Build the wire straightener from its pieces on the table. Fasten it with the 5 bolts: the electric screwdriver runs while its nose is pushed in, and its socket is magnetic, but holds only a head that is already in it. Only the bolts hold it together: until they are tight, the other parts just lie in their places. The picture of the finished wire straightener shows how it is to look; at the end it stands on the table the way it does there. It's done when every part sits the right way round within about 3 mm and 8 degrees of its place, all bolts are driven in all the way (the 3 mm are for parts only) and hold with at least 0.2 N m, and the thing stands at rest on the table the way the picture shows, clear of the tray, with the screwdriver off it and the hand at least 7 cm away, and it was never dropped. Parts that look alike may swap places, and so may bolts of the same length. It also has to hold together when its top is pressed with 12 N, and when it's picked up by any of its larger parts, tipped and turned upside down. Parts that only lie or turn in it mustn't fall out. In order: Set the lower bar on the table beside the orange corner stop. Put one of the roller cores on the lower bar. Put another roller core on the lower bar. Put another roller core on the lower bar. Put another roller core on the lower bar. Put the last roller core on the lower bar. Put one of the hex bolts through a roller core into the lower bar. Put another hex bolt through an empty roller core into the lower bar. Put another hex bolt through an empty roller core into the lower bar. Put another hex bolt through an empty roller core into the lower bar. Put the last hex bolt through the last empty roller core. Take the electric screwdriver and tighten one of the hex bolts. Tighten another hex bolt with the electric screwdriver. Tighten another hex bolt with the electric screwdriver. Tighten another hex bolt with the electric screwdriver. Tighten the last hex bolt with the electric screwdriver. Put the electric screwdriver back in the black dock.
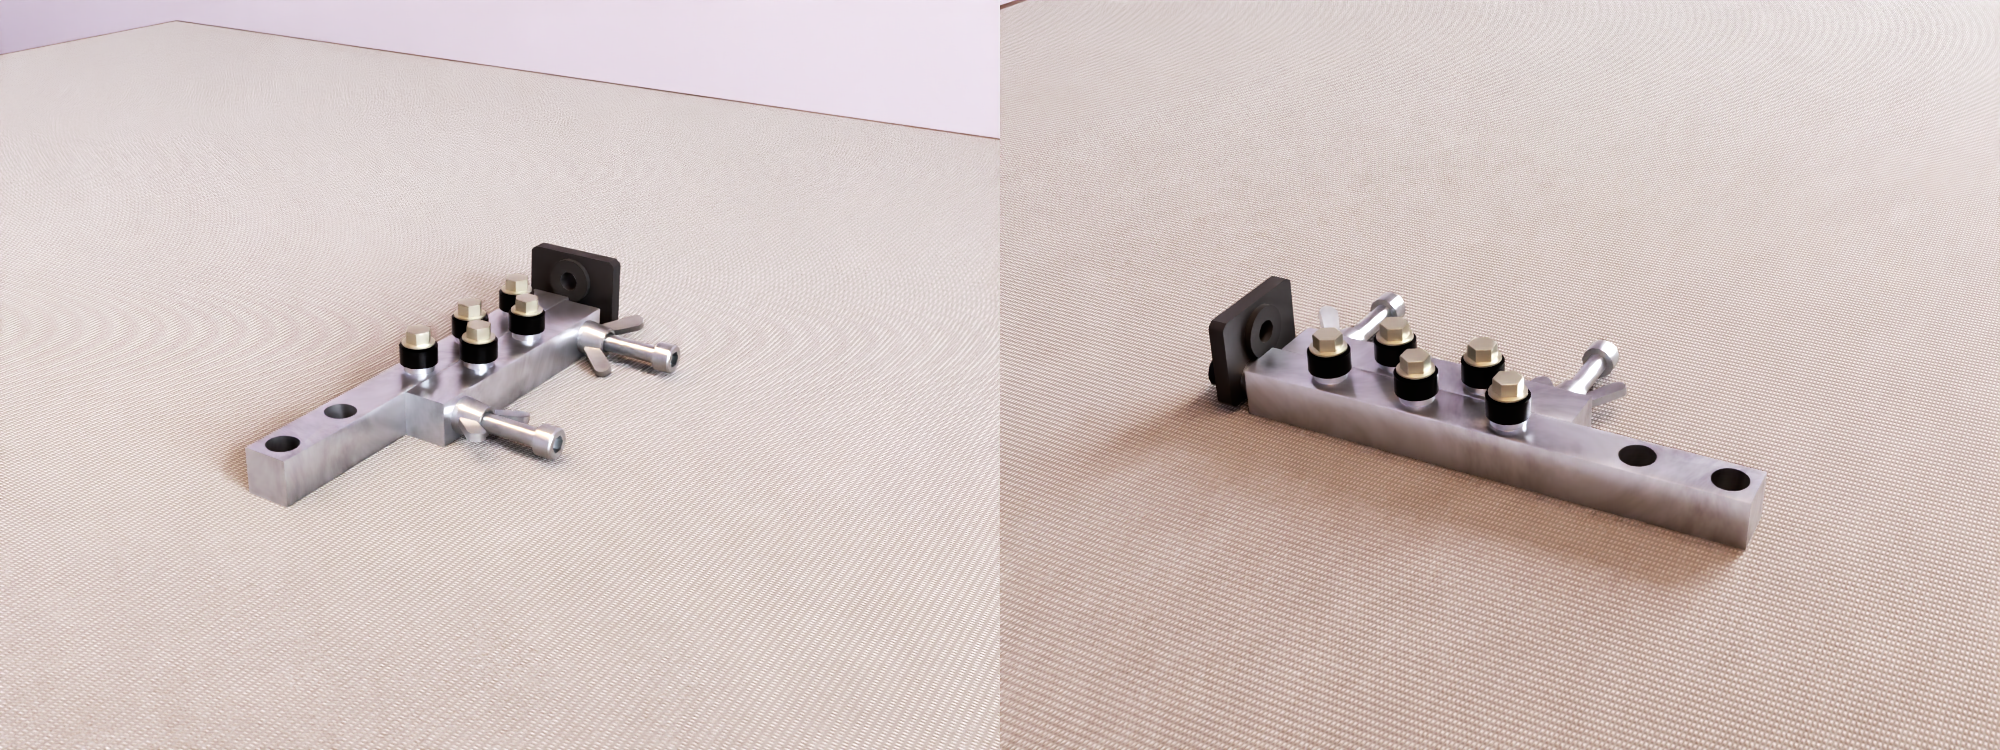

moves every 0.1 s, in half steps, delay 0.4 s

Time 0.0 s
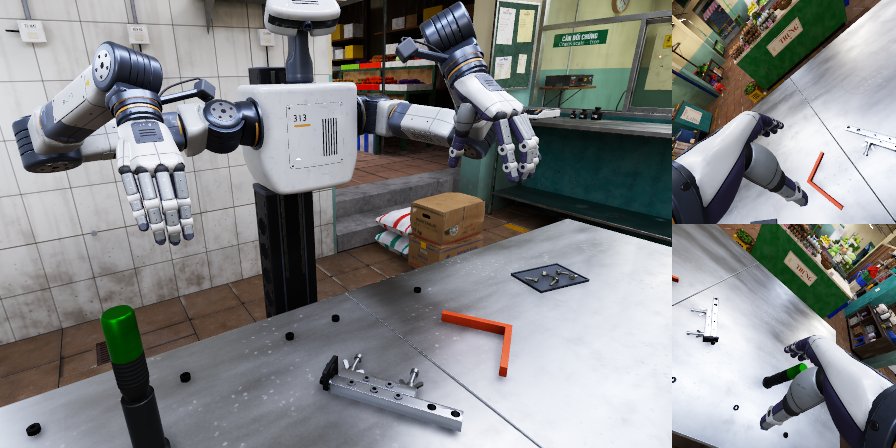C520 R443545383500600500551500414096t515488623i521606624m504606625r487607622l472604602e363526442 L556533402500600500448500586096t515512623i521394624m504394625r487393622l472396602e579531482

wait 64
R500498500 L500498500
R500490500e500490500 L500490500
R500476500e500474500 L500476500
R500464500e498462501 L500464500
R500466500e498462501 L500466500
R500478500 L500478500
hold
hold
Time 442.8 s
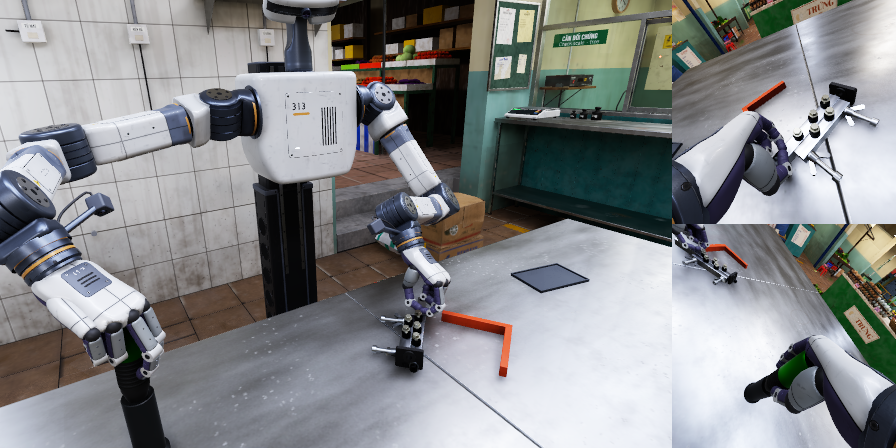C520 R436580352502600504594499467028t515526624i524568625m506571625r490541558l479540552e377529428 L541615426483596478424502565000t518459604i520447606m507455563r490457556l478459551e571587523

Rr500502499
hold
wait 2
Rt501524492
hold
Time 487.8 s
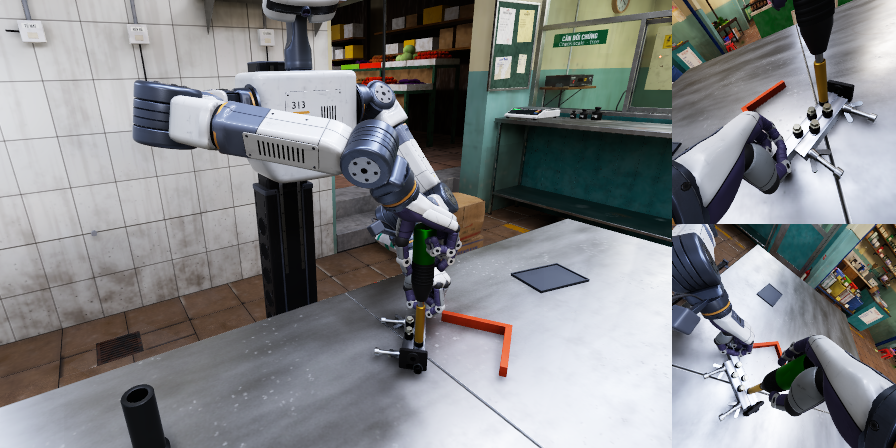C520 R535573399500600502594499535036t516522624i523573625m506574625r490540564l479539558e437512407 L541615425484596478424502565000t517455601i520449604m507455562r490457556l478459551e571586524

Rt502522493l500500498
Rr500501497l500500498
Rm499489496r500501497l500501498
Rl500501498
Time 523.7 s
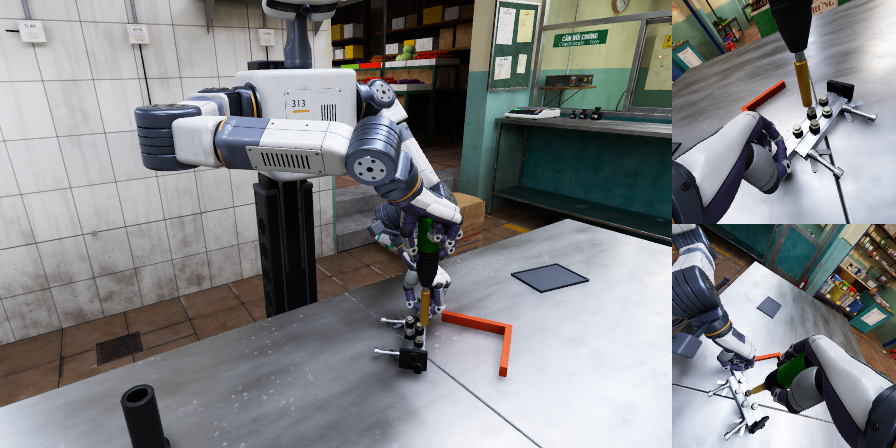C520 R537569403501599513594494535029t515526624i523569625m506571625r490543556l479542551e437520407 L541615425484596478424502565000t518456601i520449604m507455562r490457556l479459551e570586524

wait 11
Rm501488496
hold
Rm500488496
hold
hold
Rt503524492
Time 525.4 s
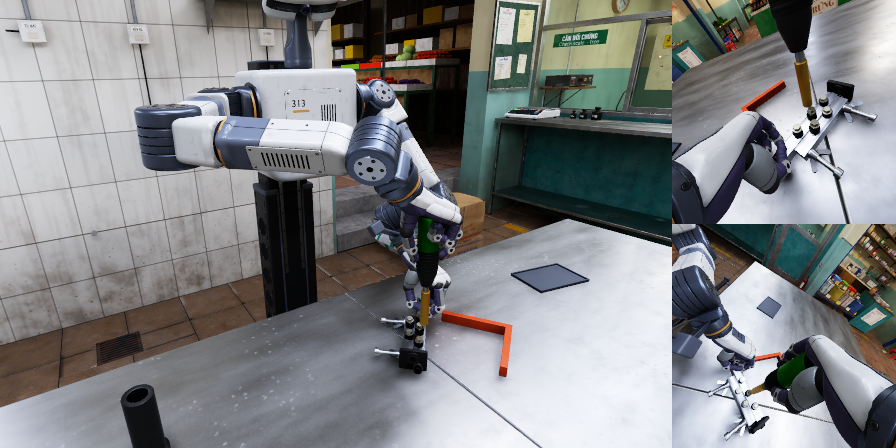C520 R537569403501599513594494535029t515526624i523569625m507571625r490543556l479542551e437520407 L541615425484596478424502565000t518456601i520449604m507455562r490457556l479459551e570586524

hold
hold
hold
hold
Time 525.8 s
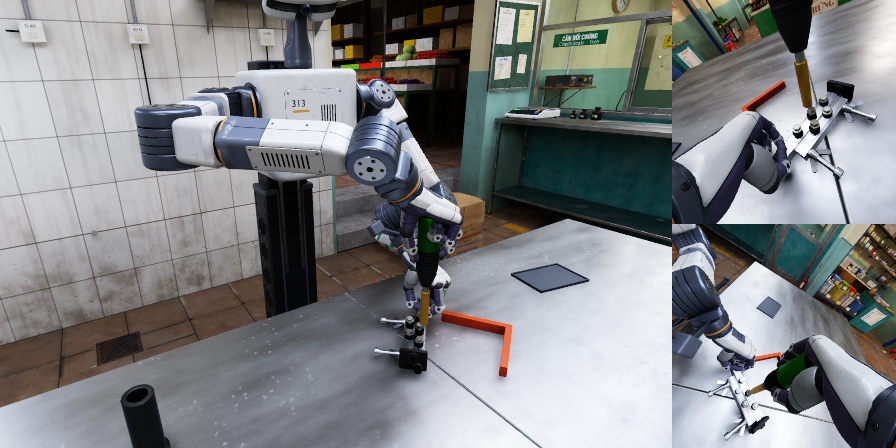C520 R537569403501599513594494535029t515526624i523569625m506571625r490543556l479542551e437520407 L541615425484596478424502565000t518456601i520449604m507455562r490457556l479459551e570586524

hold
hold
hold
hold
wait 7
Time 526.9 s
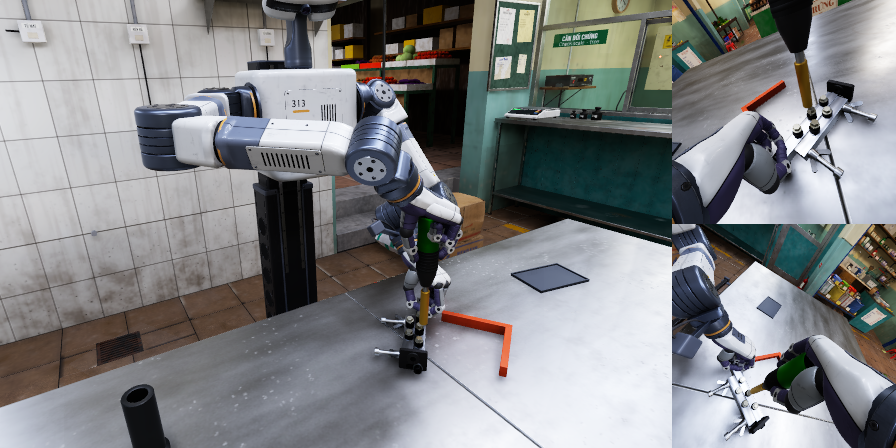C520 R537569403501599513594494535029t516526624i523569625m506571625r490543556l479542551e437520407 L541615425484596478424502565000t518456601i520449604m507455562r490457556l479459551e570586524

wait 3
R501500497
R495500498
R493500499
R496502497
hold
R503504496
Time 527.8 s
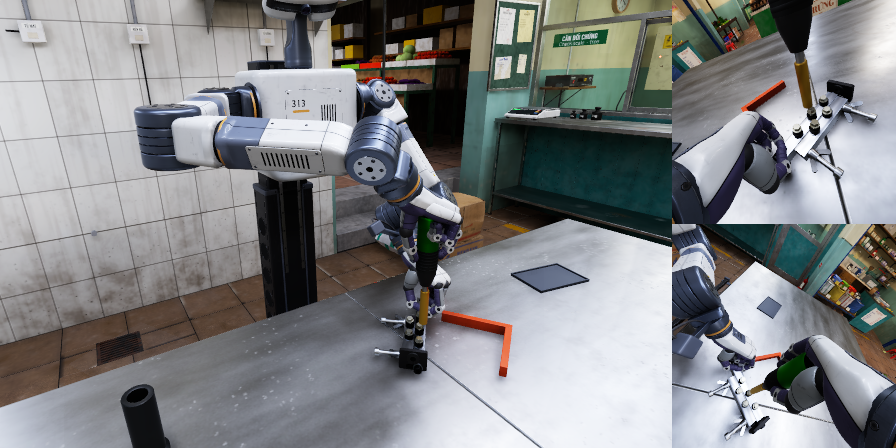C520 R536569404501599513593494535029t516526624i523569625m506571625r490543556l479542551e436520407 L541615425484596478424502565000t518456601i520449604m507455562r490457556l479459551e570586524

hold
hold
hold
hold
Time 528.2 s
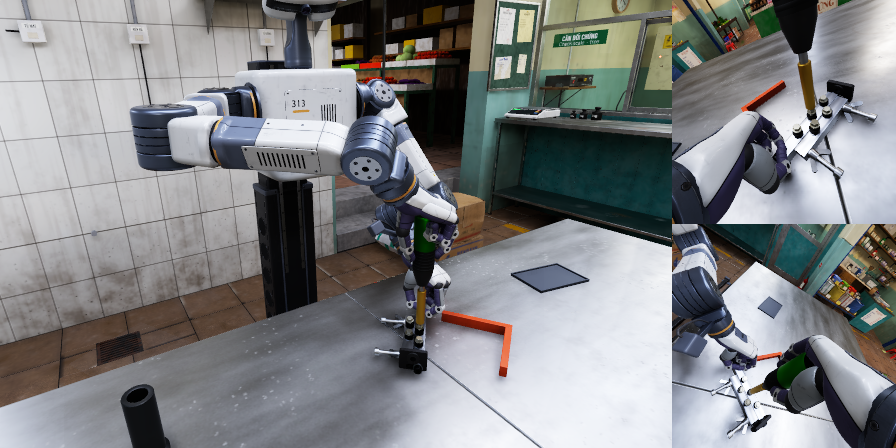C520 R536569404501599513594494535029t516526624i523569625m506571625r490543556l479542551e435520407 L541615425484596478424502565000t518456601i520449604m507455562r490457556l479459551e570586524

hold
hold
hold
hold
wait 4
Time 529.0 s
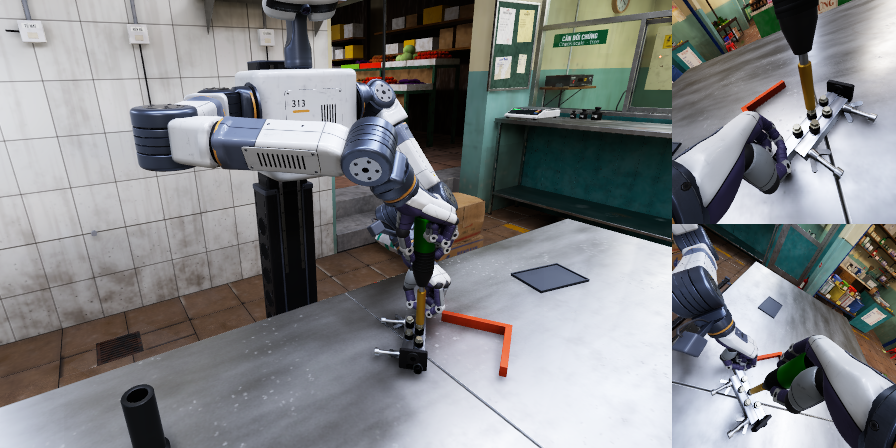C520 R536570404501599513594494535029t516526624i523569625m506571625r490543556l479542551e435520407 L541615425484596478424502565000t518456601i520449604m507455562r490457556l479459551e570586524

R502504495t502524492
R502506495
R500506496
R501506497
R503506496
R504506500498500501500
R505504504496500502500
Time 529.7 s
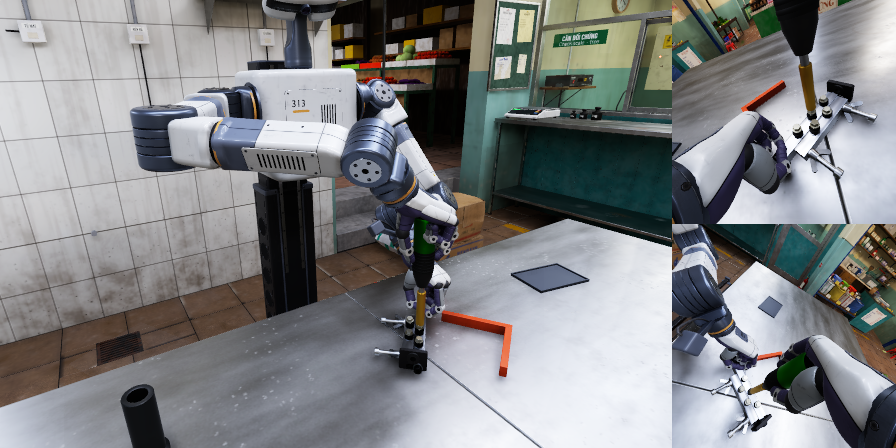C520 R535570404501599513594494535029t516526624i523569625m506571625r490543556l479542551e435520407 L541615425484596478424502565000t518456601i520449604m507455562r490457556l479459551e570586524

R505506509494498501500
R507506508494500501500
R507506508493500504500
R507506508495500503500
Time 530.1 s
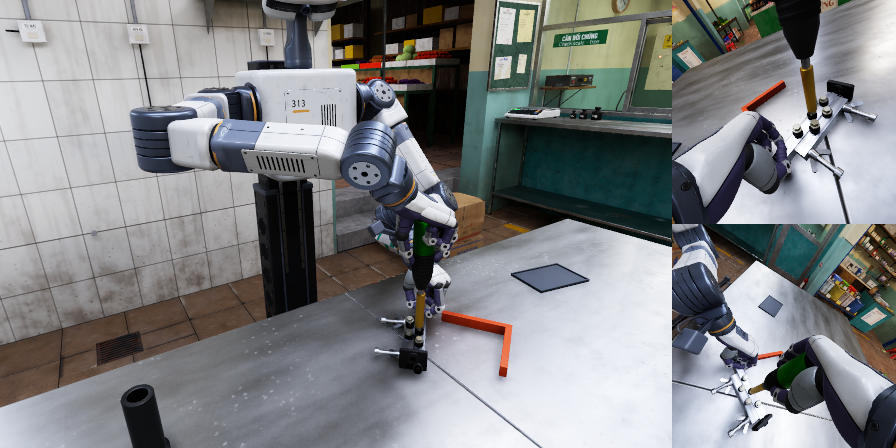C520 R535571404501599512594495535029t516526624i523569625m506571625r490543556l479542551e435520407 L541615425484596478424502565000t518456601i520449604m507455562r490457556l479459551e570586524

R505504509495500503500
R504504507495500503500
R505504502
hold
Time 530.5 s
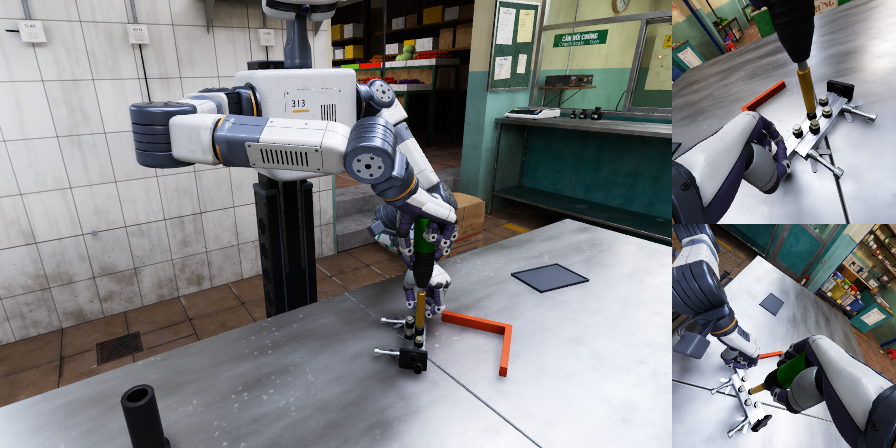C520 R536571406500600507593498536029t516526624i523569625m506571625r490543556l479542551e436518407 L541615425484596478424502565000t518455601i520449604m507455562r490457556l479459551e570586524

R503502496500500500500
hold
hold
hold
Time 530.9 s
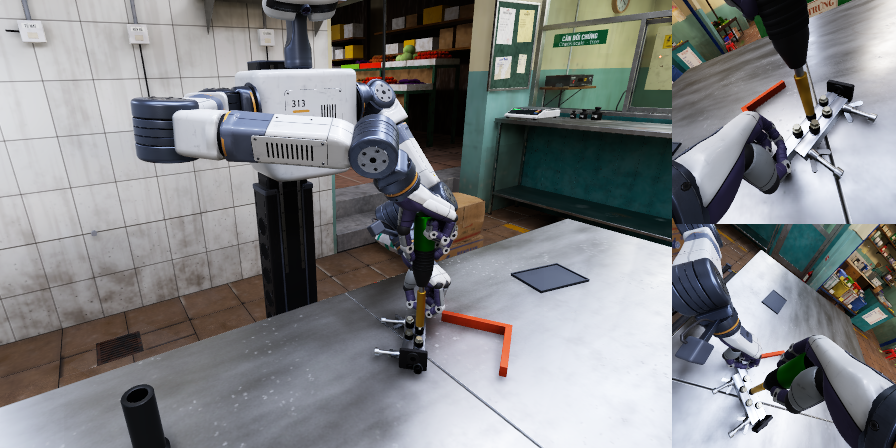C520 R537571408498600504593500536029t516526624i523569625m506571625r490543556l479542551e436517407 L541615425484596478424502565000t518456601i520449604m507455562r490457556l479459551e570586524

Re498520501
Le497504506
Re500508500
Le494494510
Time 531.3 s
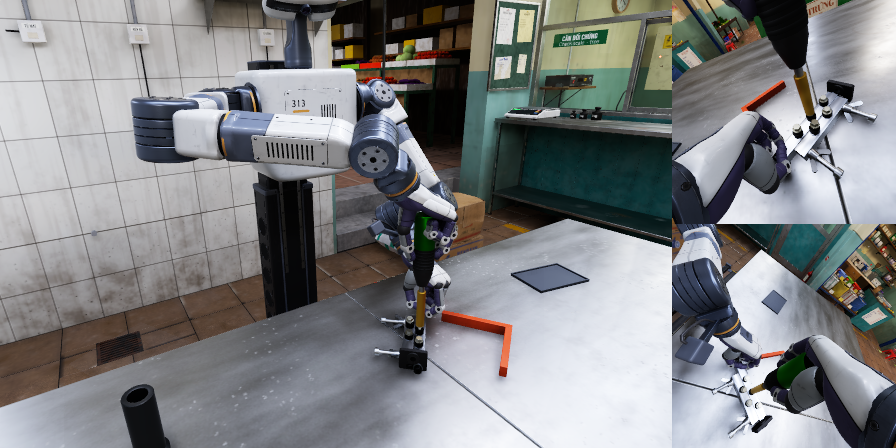C520 R537571408499600503593500536029t516526624i523569625m506571625r490543556l479542551e436517407 L541615425484596478424502565000t518456601i520449604m507455562r490457556l479459551e570586524

hold
hold
hold
hold
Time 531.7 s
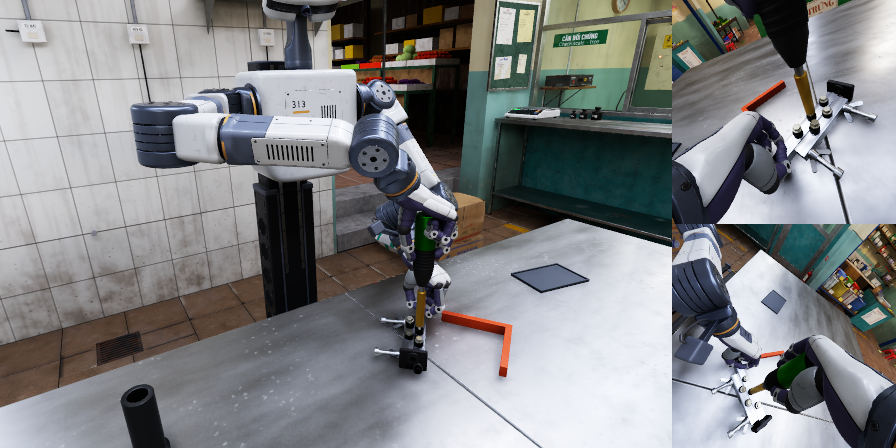C520 R537571408499600504593500536029t516526624i523569625m506571625r490543556l479542551e436519407 L541615425484596478424502565000t518456601i520449604m507455562r490457556l479459551e571586524

hold
hold
hold
hold
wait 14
